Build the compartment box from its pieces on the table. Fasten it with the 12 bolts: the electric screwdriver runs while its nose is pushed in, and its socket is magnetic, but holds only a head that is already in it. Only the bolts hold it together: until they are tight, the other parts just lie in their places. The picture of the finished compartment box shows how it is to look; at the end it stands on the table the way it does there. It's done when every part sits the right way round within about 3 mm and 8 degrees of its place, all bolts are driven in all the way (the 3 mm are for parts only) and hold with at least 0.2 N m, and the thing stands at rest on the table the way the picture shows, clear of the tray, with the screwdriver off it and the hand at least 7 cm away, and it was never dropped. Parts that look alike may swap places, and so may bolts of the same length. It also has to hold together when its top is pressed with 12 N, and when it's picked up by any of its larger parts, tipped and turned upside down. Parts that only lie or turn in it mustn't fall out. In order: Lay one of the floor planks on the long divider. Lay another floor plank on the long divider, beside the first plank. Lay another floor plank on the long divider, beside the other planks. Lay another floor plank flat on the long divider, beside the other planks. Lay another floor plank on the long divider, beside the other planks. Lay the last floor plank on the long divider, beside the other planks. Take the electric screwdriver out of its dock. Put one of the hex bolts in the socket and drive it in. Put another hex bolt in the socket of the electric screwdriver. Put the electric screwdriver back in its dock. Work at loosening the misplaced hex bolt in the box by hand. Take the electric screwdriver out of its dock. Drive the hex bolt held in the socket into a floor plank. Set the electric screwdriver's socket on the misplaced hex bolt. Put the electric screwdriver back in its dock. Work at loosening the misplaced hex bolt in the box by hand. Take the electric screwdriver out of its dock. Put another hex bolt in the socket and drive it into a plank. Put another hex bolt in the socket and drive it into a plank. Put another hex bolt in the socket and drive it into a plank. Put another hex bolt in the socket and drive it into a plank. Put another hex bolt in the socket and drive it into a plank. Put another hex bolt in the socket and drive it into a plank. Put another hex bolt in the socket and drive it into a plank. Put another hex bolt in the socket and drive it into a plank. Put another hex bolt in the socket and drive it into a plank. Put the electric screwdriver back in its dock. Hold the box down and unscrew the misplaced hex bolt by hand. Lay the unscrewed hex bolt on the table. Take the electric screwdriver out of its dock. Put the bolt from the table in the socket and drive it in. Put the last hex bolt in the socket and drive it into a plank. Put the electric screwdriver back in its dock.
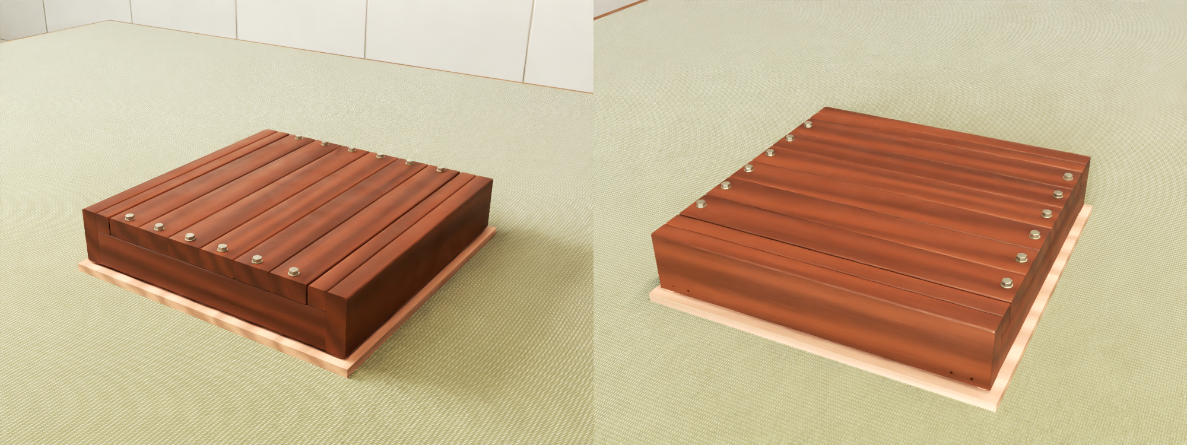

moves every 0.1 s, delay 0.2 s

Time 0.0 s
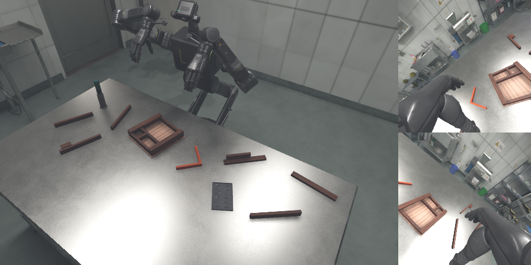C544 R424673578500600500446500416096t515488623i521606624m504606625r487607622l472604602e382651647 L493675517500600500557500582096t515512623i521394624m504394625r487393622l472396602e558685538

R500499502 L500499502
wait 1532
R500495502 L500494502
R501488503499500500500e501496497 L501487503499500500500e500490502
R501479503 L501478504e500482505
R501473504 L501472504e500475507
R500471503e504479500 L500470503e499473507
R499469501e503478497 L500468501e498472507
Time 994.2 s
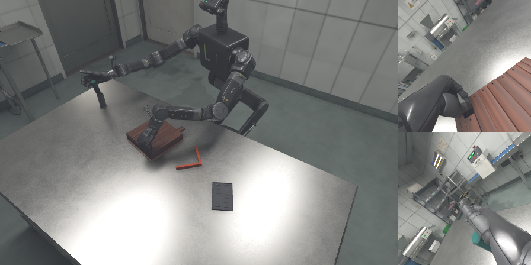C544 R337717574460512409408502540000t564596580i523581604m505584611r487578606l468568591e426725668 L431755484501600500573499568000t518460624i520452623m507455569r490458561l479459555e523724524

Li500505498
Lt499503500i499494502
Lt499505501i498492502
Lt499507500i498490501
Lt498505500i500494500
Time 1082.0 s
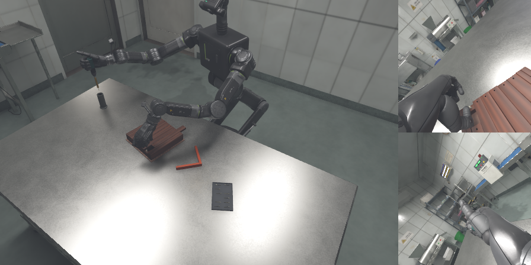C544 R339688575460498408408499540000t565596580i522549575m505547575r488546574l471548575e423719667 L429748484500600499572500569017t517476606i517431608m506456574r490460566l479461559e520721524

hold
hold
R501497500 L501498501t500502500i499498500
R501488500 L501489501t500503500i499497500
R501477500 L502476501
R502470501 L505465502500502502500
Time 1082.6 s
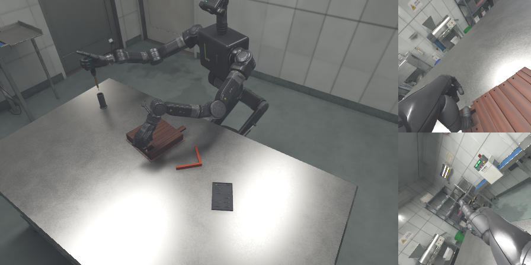C544 R339688575460498408408499540000t565596580i522549575m505547575r488546574l471548575e423719667 L429748484500600499572500569018t517476606i517431608m506456574r490460566l479461559e520721524

R502471501e493483498 L510462504499504503500
R502481500 L517465507497508505500
R501491500 L522468509496510507500e526504486
R501498500 L527473512496513508500
L531476514496515510500
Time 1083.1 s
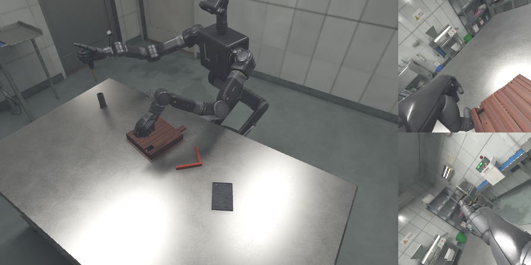C544 R339676575460498408408499540000t565596580i522549575m505547575r488546574l471548575e421713666 L434731486495600496577507563021t517478606i517428608m506456574r490460566l479461559e523719520

L534478515495516510500
L535478516495516510500
L534478516495516511500
L533479515495516511500
L529480513496515509500
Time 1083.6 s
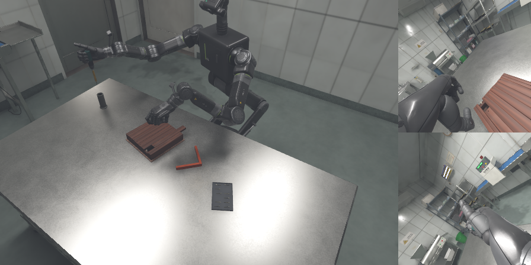C544 R339676575460498408408499540000t565596580i522549575m505547575r488546574l471548575e421713666 L449719493476597490588526539021t517478606i517428608m506456574r490460566l479461559e543724515

L525483511497513508500
L519488509498509506500
L514492506498506504500
L508494504499504502500
L504497502500502501500
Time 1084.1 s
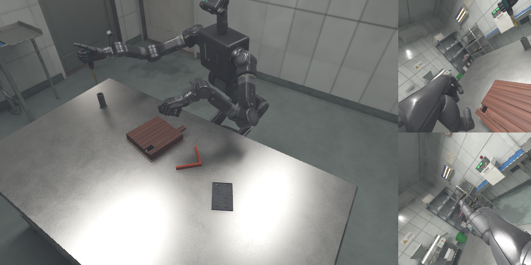C544 R339676575460498408408499540000t565596580i522549575m505547575r488546574l471548575e421713666 L461711499460591491589541518021t517478606i517428608m506456574r490460566l479461559e561726513

hold
hold
hold
B500500502
B500500512
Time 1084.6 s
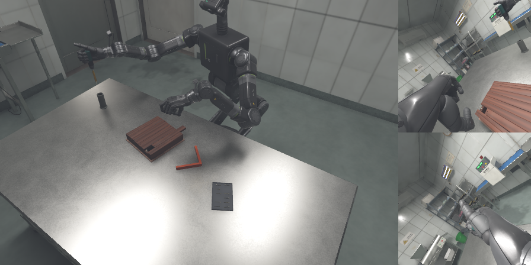C544 R339676575460498408408499540000t565596580i522549575m505547575r488546574l471548575e421713666 L462710500459591491589542515021t517478606i517428608m506456574r490460566l479461559e564726513

B500499528
B501498545
B501498558
B501498565
B501498567
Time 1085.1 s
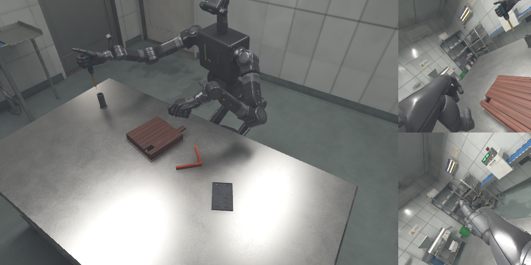C544 R344676560467498405405499533000t565596580i522549575m505547575r488546574l471548575e418713657 L472710495460591488588542522021t517478606i517428608m506456574r490460566l479461559e572726516

B502498564
B501498555
B501498541
B500499525
hold
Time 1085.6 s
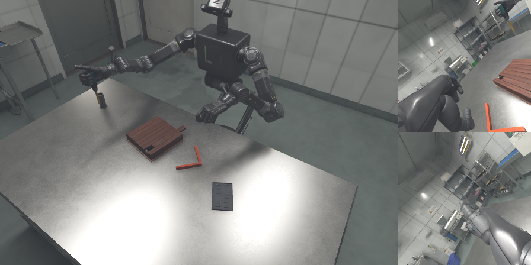C544 R367676515492499400400499508000t565596580i522549575m505547575r488546574l471548575e415713629 L507710483464591479580542543021t517478606i517428608m506456574r490460566l479461559e597726527

hold
hold
hold
hold
hold
hold
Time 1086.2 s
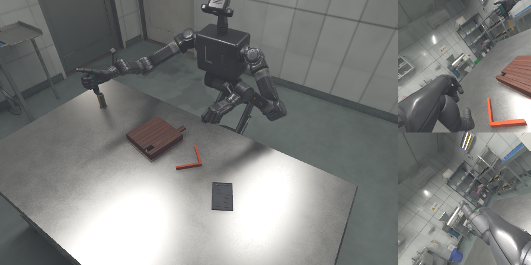C544 R370676511494498400400499506000t565596580i522549575m505547575r488546574l471548575e415713624 L511710482464591477579542545021t517478606i517428608m506456574r490460566l479461559e602726530

hold
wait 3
R501501501e507510493 L500501501
R501509500e520532479 L500509500e504505497
R501520498e531551467 L500519500e508511494
R499526498501500499500e534555462 L501525500501500500500e509517492
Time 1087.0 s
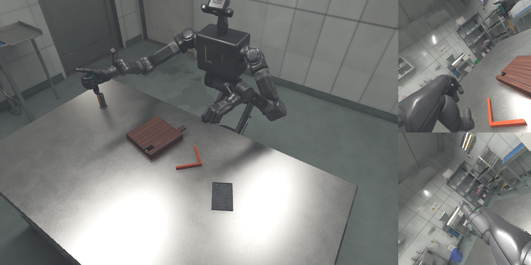C544 R370676511494498400400499506000t565596580i522549575m505547575r488546574l471548575e416714623 L511710482464591477579542545021t517478606i517428608m506456574r490460566l479461559e602727530

R500522500e533548462 L500522501e507518492
R501513503e531535465 L501514501e506512493
R502502504499501501500e530519469 L502504503499500500500
R502495504i500499497m500500497l500499499e522505478 L501497504e504498498
L501496502
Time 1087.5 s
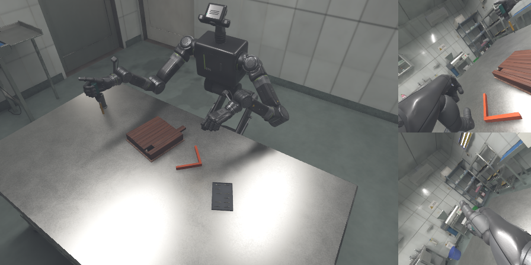C544 R369688510495499400400500505000t565596580i522549575m505547575r488546574l471548575e431738606 L510721482464591478579542546021t517478606i517428608m506456574r490460566l479461559e606734527

hold
Rr500500497 L499501501500500500500
Rm500500497
L500499501
Rr500500497
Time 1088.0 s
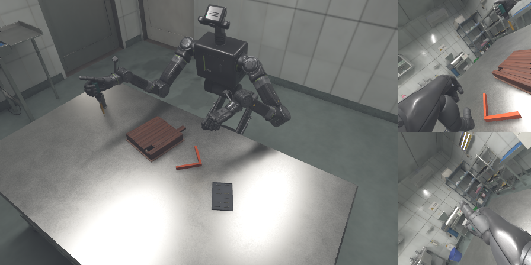C544 R370687511494498400400499506000t565596580i522548574m505546574r488546574l471547574e437740601 L511721482464591478579542545021t517478606i517428608m506456574r490460566l479461559e607733527

hold
hold
Rr500500497
hold
R506499498501497500500e496500504
R517499492501493500500l500499499e488501511
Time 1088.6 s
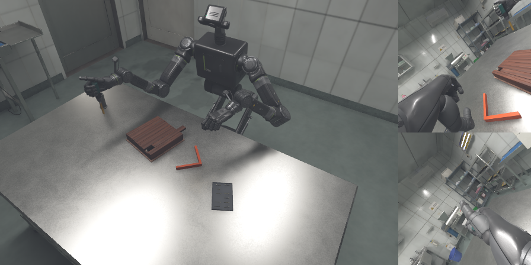C544 R370687511494498400400499506000t565596580i522548574m505546574r488545574l471547574e437740601 L511721482464591478579542545021t517478606i517428608m506456574r490460566l479461559e607733527

R528501486500488500500e481501519
R536504482500485500500m500500497e482499518
R541505479501482501500
R544505477501481501500r500500497
R546506476501480501500
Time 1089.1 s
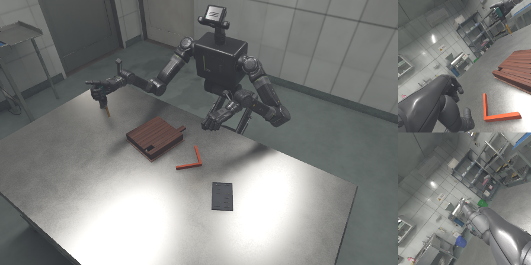C544 R381688505509498400400499491000t565596580i522548574m505546574r488545574l471546574e431740607 L511721482464591478579542545021t517478606i517428608m506456574r490460566l479461559e607733527

R547506477500480500500e495495501
R546505479500480500500
R547504480500480501500
R545503480501480501500
R544504480501481501500
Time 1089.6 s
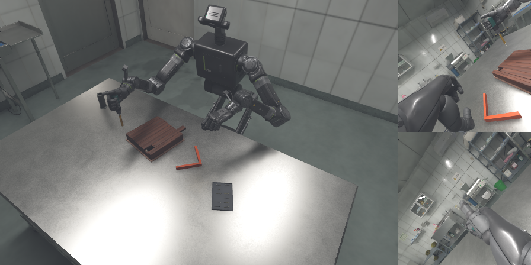C544 R408693492545499411411498455000t565596580i522548574m505546574r488545573l471546574e429739607 L511721482464591478579542545021t517478606i517428608m506456574r490460566l479461559e607733527

R539506483500483501500
R532510487500486501500e501493493
R524513491500489500500
R516515494500493500500e502499498
R509516497500496500500
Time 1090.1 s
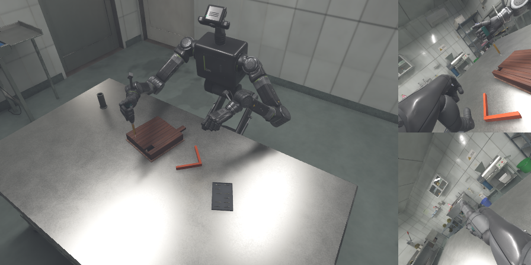C544 R429698483569500427427498431000t565596580i522548574m505546574r488545573l471546574e430734603 L511721482464591478579542545021t517478606i517428608m506456574r490460566l479461559e607733527

R503515500
R501513502
R501509502501500501500
R501504502
R500500502500500501500
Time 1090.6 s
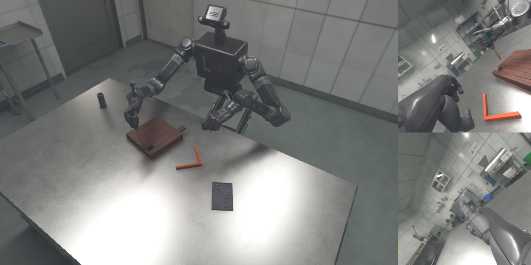C544 R432706482572499431431498428000t565596580i522548574m505546574r488545573l471546574e431736604 L511721482464591478579542545021t517478606i517428608m506456574r490460566l479461559e607733527

hold
hold
hold
hold
hold
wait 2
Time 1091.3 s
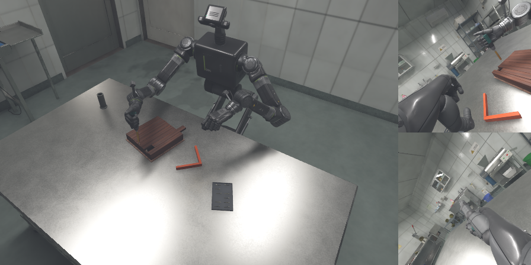C544 R432707482572500431431497428000t565596580i522548574m505546574r488545573l471546574e431737604 L511721482464591478579542545021t517478606i517428608m506456574r490460566l479461559e607733527

hold
hold
hold
hold
hold
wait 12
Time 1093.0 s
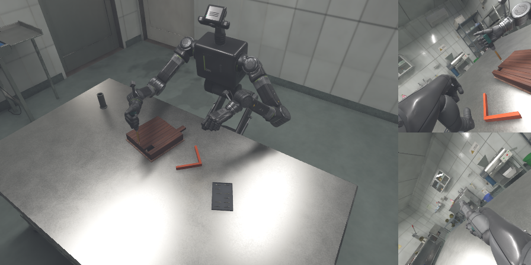C544 R432707482572500431431497428000t565596580i522548574m505546574r488545573l471546574e431737604 L511721482464591478579542545021t517478606i517428608m506456574r490460566l479461559e607733527

hold
hold
hold
hold
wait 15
R502498501
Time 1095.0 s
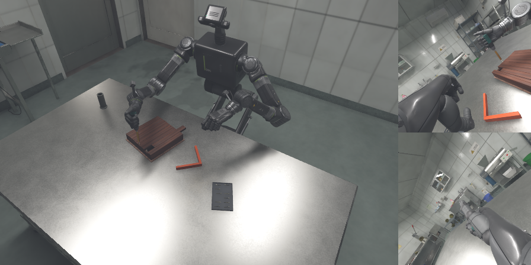C544 R432707482572500431431497428000t565596580i522548574m505546574r488545573l471546574e431737604 L511721482464591478579542545021t517478606i517428608m506456574r490460566l479461559e607733527

R503498501
R503499501
R502499501
R501499501
hold
hold
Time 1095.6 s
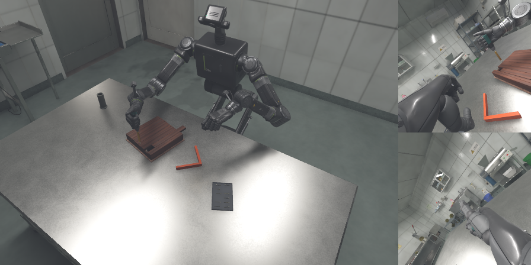C544 R434707482572500431431497428000t565596580i522548574m505546574r488545573l471546574e432737604 L511721482464591478579542545021t517478606i517428608m506456574r490460566l479461559e607733527

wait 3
R499500502
R499502502
R499502502
hold
hold
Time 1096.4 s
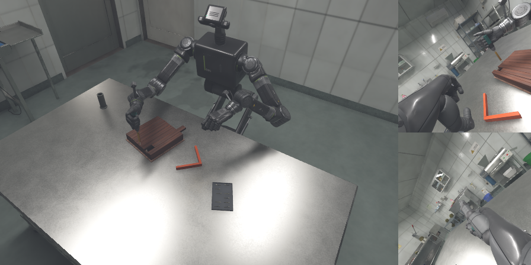C544 R433708482572500431431497428000t565596580i522548574m505546574r488545573l471546574e432738604 L511721482464591478579542545021t517478606i517428608m506456574r490460566l479461559e607733527

hold
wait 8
Rl500499499
hold
Rm500500497
Rr500500497
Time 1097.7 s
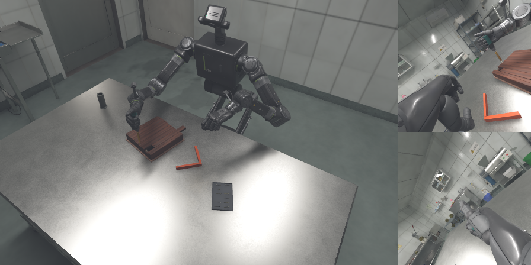C544 R433708482572500431431497428000t565596580i522547574m505546574r488545573l471545573e432738604 L511721482464591478579542545021t517478606i517428608m506456574r490460566l479461559e607733527

hold
R500500502
R500502502
R500503502
R500502502
R500502502
R500501502
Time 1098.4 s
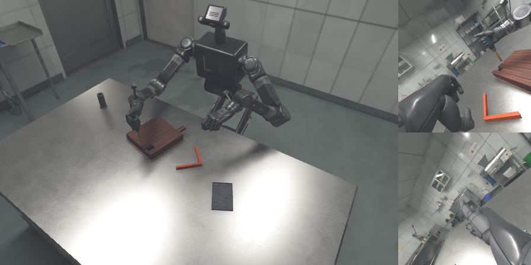C544 R433710482572500431431497428000t565596580i522547574m505546574r488545573l471545573e432738604 L511721482464591478579542545021t517478606i517428608m506456574r490460566l479461559e607733527

R500501501
R500500501i500500497
R500500501
hold
R500499501
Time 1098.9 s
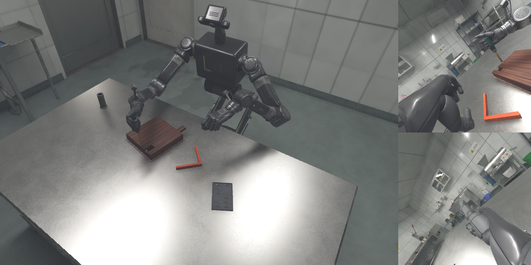C544 R434711482572500431431497428000t565596580i522547574m505546574r488545573l471545573e433739604 L511721482464591478579542545021t517478606i517428608m506456574r490460566l479461559e607733527

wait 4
R500500502
R500503501
R500505501
R500507501
hold
hold
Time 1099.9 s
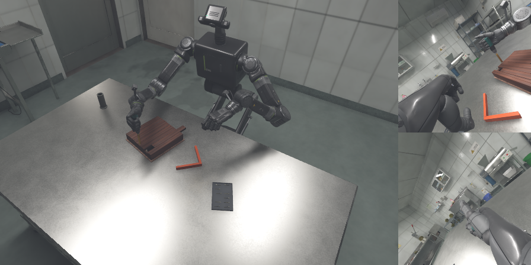C544 R434712482572500431431497428000t565595580i522547574m505546574r488545573l471545573e433739604 L511721482464591477579542545021t517478606i517428608m506456574r490460566l479461559e607733527

hold
hold
hold
R499505501e506505498
R499506501
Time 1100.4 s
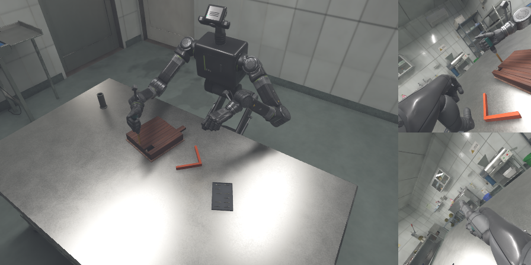C544 R434712482572501431431497428000t565595580i522547574m505546574r488545573l471545573e433739604 L511721482464591478579542545021t517478606i517428608m506456574r490460566l479461559e607733527

Rr500500497
R500506502
hold
R499506501
R499507501
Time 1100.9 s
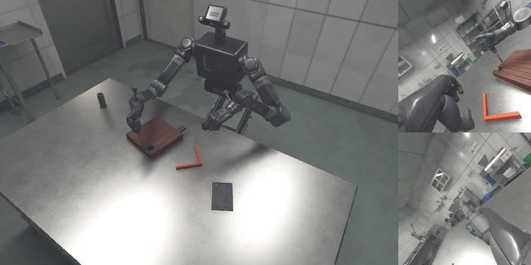C544 R434713482572501431431497428000t565595580i522547574m505546574r488545573l471545573e434740604 L511721482464591478579542545021t517478606i517428608m506456574r490460566l479461559e607733527

hold
hold
hold
R499507502
hold
